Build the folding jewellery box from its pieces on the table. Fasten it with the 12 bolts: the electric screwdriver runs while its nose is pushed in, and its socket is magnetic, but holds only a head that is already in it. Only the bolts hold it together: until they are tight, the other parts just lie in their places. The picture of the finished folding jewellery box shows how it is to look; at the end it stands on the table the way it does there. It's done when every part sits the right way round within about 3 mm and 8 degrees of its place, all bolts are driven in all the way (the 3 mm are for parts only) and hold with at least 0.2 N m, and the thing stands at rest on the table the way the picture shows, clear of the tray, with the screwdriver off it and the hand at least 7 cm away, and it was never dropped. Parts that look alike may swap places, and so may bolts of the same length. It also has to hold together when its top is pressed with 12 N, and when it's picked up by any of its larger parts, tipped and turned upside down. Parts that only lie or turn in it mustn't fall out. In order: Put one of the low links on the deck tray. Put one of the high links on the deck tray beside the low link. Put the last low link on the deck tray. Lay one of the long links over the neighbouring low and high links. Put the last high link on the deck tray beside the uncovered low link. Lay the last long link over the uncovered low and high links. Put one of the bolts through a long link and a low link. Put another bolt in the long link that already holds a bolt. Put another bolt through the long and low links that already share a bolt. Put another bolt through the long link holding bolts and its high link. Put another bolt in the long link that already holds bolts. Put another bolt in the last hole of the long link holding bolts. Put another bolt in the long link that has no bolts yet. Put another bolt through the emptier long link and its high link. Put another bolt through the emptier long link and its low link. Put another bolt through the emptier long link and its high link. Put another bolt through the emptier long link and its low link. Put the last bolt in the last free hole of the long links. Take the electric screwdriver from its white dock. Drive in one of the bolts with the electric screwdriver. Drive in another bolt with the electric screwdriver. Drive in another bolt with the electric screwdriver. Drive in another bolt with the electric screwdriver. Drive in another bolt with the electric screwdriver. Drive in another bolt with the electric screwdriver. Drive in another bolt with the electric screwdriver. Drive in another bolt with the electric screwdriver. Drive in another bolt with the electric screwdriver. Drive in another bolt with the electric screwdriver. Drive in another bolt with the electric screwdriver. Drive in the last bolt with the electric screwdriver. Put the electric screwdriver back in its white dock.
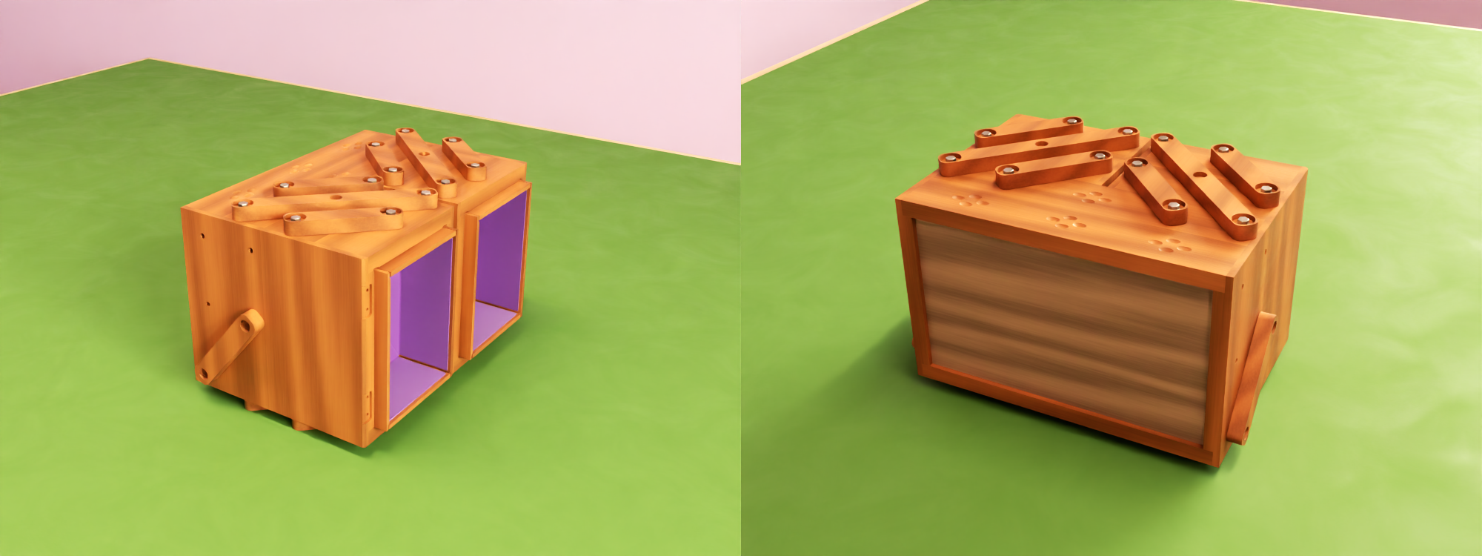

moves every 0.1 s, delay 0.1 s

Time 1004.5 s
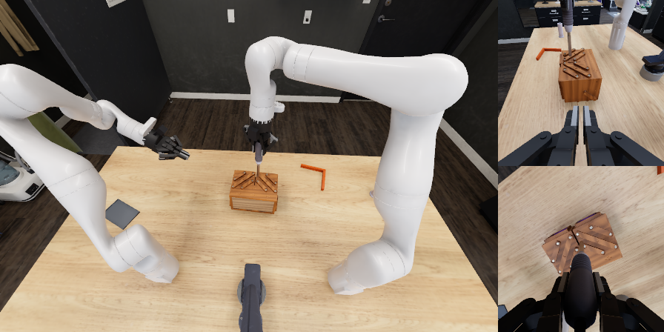C550 R509627374499600499584500445029e574542328 L436643381586547479476500403005e379552340

R500500503
hold
hold
R500499500
Re502501503
hold
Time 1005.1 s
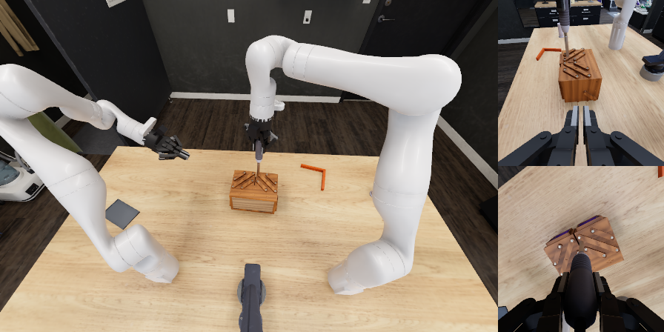C550 R510628375499600499584501445029e574542329 L436643381586546479476500403005e379552340

hold
hold
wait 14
R500500502
R500500505
R500501507
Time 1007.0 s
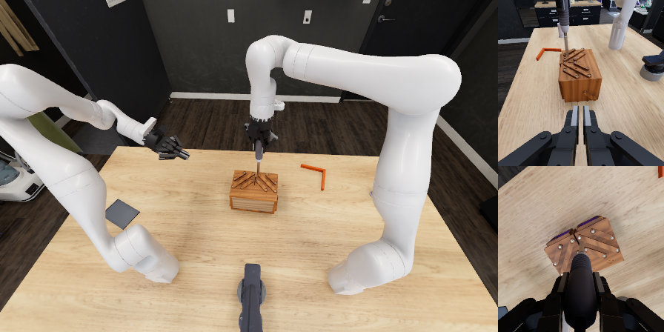C550 R510628376499600499584501445029e574542330 L436643381586546479476500403005e379552340

R501501507
R501503505
R500503504
R500503501
R500502500
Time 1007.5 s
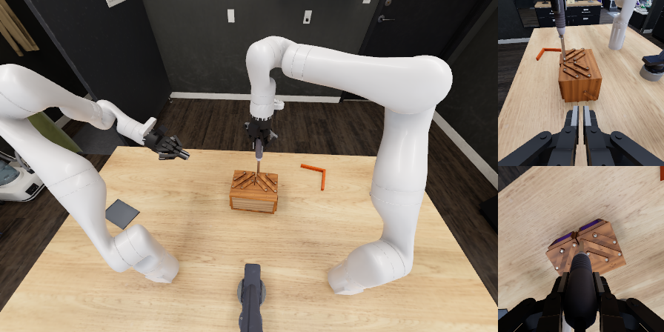C550 R510629379499600499584500445029e573544332 L436643381586546479476500403005e379552340

R500502500
R500502500
R500503500
R500504500
R499503500
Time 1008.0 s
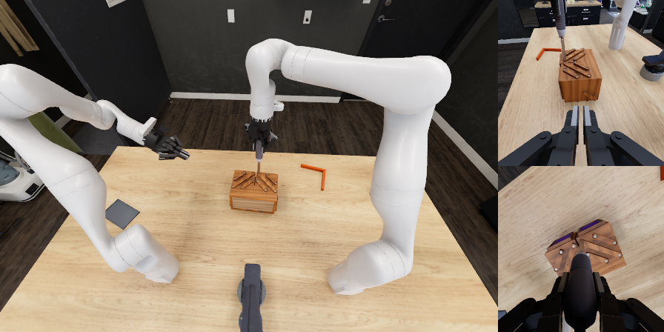C550 R510630379499600499584500445029e573544332 L436643381586546479476500403005e379552340

R499504500
hold
R500504500
R500504500
R500504500
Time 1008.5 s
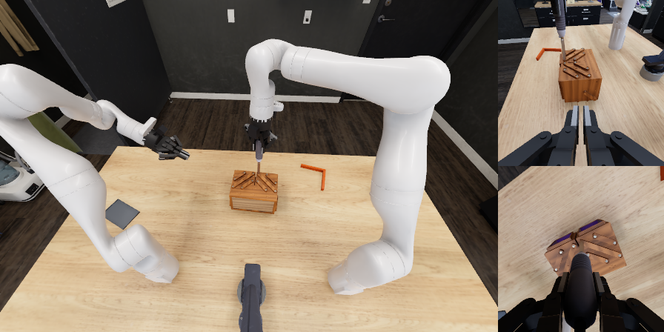C550 R510631379499600499584500445029e573544332 L436643381586546479476500403005e379552340

R501504500
R501504499
hold
hold
R500505500
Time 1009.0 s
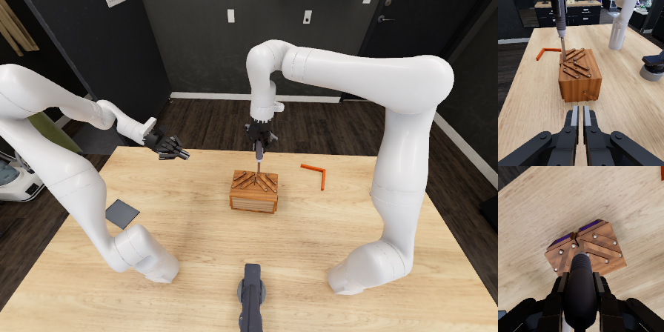C550 R510631378499600499584501445029e574543331 L436643381586546479476500403005e379552340

R500505501
hold
hold
R499505500
R500505500
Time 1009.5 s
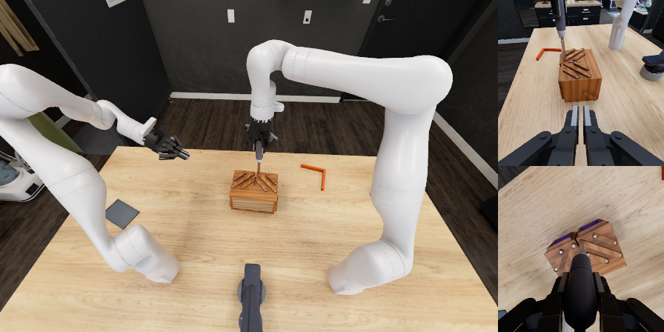C550 R510631378499600499584500445029e573543332 L436643381586546479476500403005e379552340

hold
hold
hold
hold
hold
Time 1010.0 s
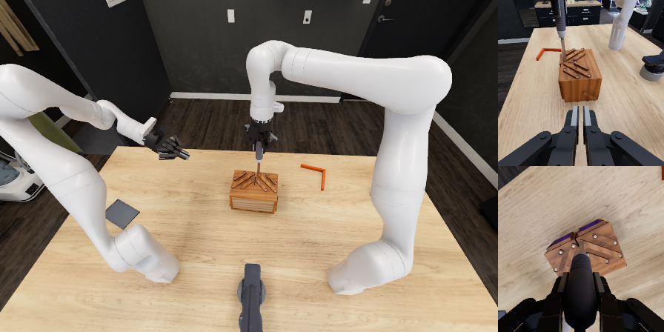C550 R510631379499600499584500445029e573543332 L436643381586546479476500403005e379552340

hold
hold
hold
hold
hold
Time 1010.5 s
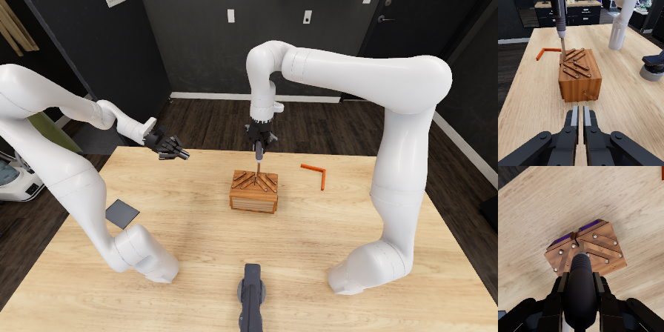C550 R510631379499600499584500445029e573543332 L436643381586546479476500403005e379552340

R500504500
hold
hold
R501504500
hold
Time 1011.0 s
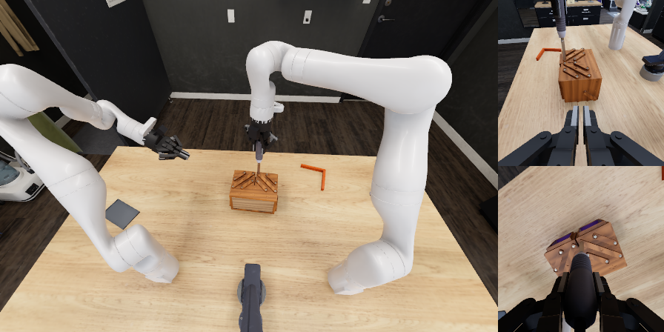C550 R510632378499600499584500445029e573543332 L436643381586546479476500403005e379552340

hold
hold
hold
R501505500
hold
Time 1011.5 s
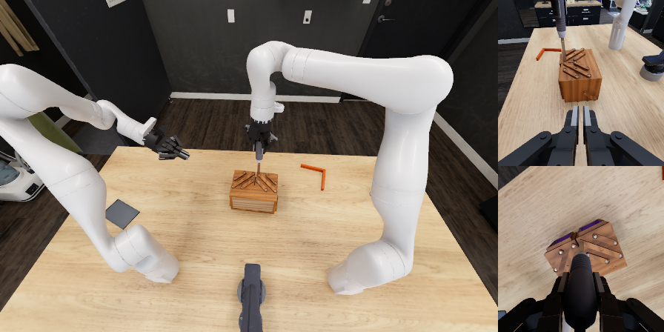C550 R510632378499600499584501445029e574543332 L436643381586546479476500403005e379552340

R500505500
R500505501
R500506501
hold
hold
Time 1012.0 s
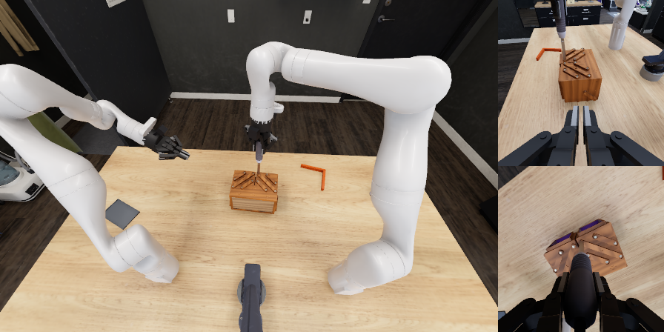C550 R510632379499600499584500445029e573544332 L436643381586546479476500403005e379552340

hold
hold
hold
R501505500
hold
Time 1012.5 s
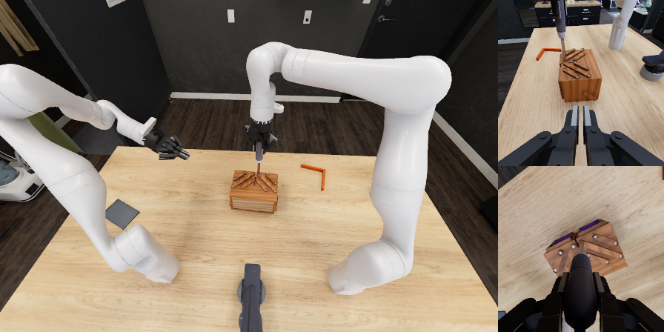C550 R510632379499600499584500445029e574544332 L436643381586546479476500403005e379552340

hold
R500505501
hold
hold
hold
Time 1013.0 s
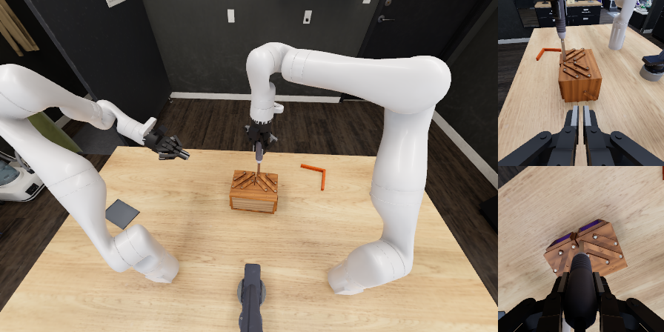C550 R510632379499600499584500445029e573544332 L436643381586546479476500403005e379552340

hold
R501505500
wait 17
R500504500
R501499500
R501495500
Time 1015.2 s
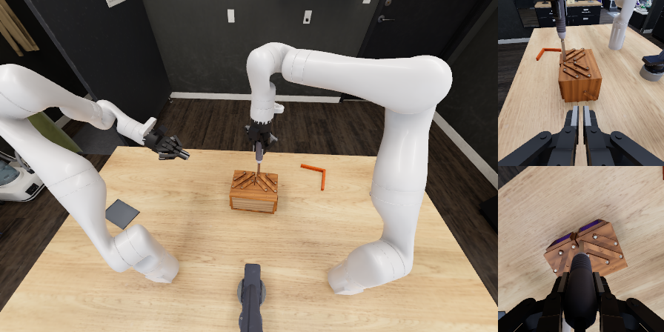C550 R510632379499600499584500445029e574543332 L436643381586546479476500403005e379552340

R501492500
R501489500
R503489499
R506494499
R511496499
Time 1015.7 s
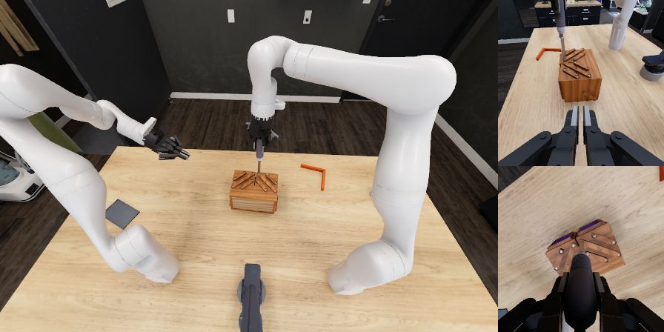C550 R511628378499600499584501445029e574543330 L436643381586546479476500403005e379552340

R514496499
R512498498
R508499498
hold
hold
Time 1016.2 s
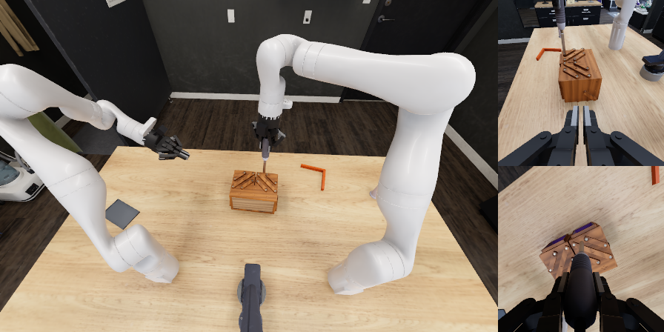C550 R516628377499600499584501445029e578541327 L436643381586546479476500403005e379552340

hold
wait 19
R502500501
R505500501
R507501501
R507502501
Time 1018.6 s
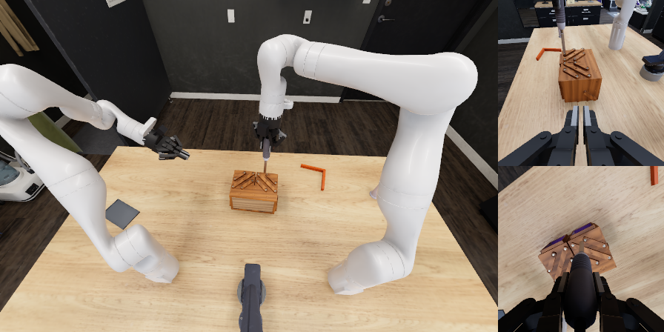C550 R518628378499600499584501445029e579540327 L436643381586546479476500403005e379552340

R505503500
R503503500
R501502499
R500503499
R500503499
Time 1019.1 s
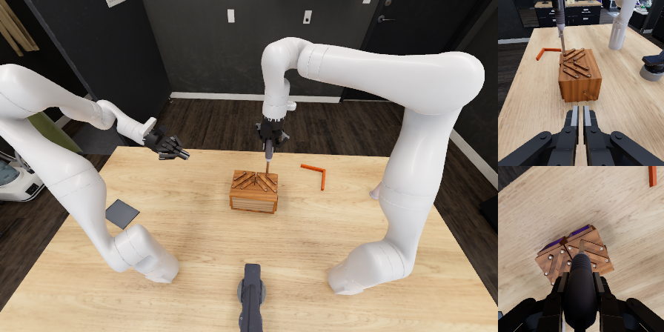C550 R520630378499600499584501445029e579540326 L436643381586546479476500403005e379552340

R500503500
R500504500
R500506500
R500506500
R500506500
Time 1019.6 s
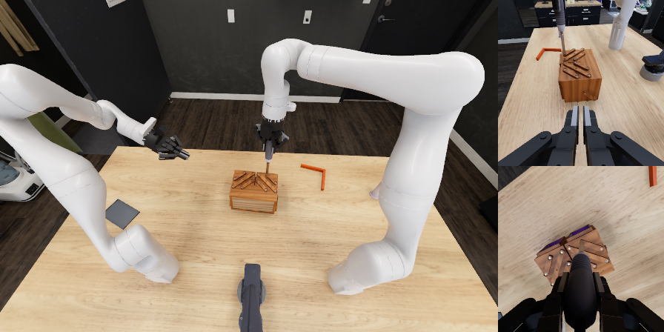C550 R519630378499600499584501445029e579540326 L436643381586546479476500403005e379552340

R500505499
hold
R498505499
R500505501
R501505501
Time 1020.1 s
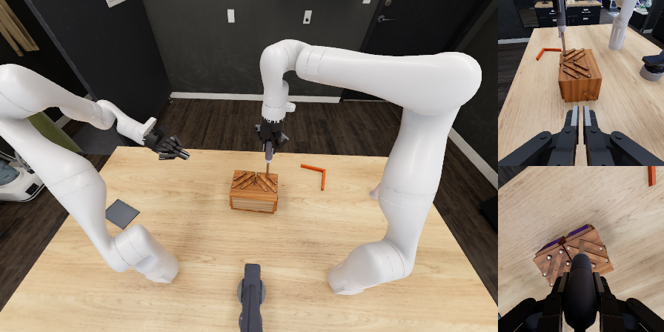C550 R519631378499600499584500445029e579540327 L436643381586546479476500403005e379552340

R501504501
R501505501
hold
hold
hold
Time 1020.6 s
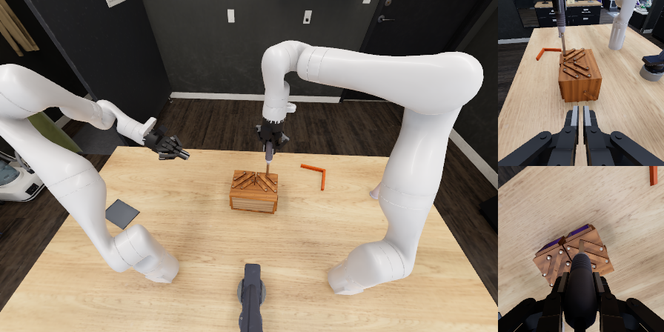C550 R520631378499600499584500445029e579540327 L436643381586546479476500403005e379552340

hold
R500505500
hold
hold
hold
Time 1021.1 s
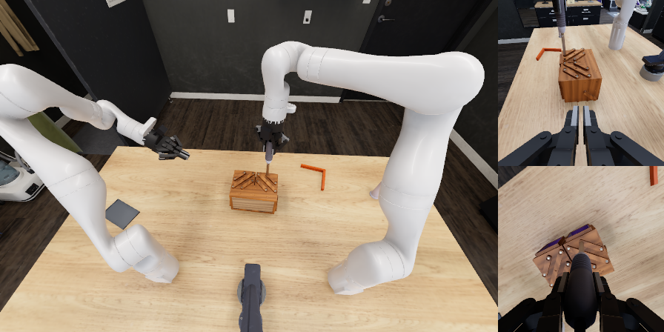C550 R520631377499600499584500445029e579540326 L436643381586546479476500403005e379552340

R501505501
hold
hold
hold
hold
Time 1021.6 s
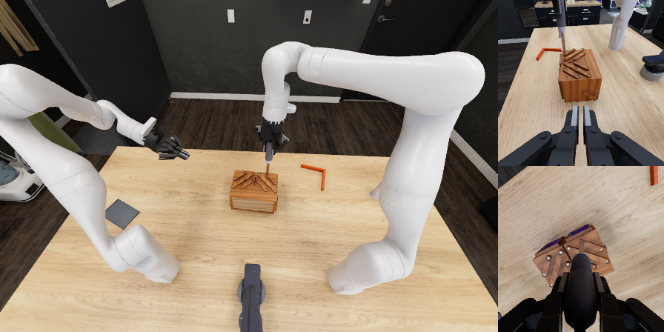C550 R520632377499600499584500445029e579540327 L436643381586546479476500403005e379552340

hold
hold
hold
hold
hold
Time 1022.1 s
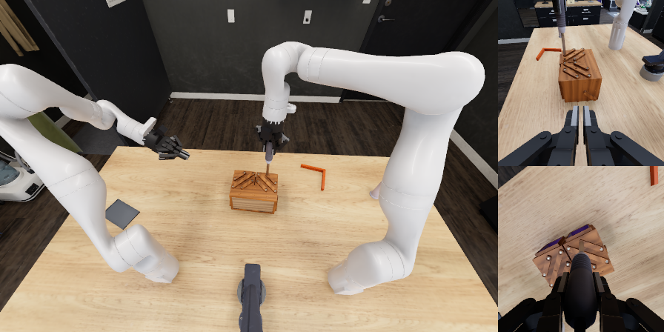C550 R520632377499600499584501445029e580540327 L436643381586546479476500403005e379552340

hold
hold
R501504501
hold
R501505501
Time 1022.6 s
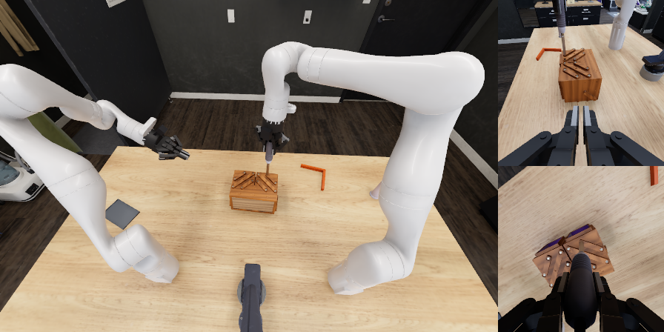C550 R520632377499600499584501445029e580540327 L436643381586546479476500403005e379552340

hold
hold
hold
R500505501
hold
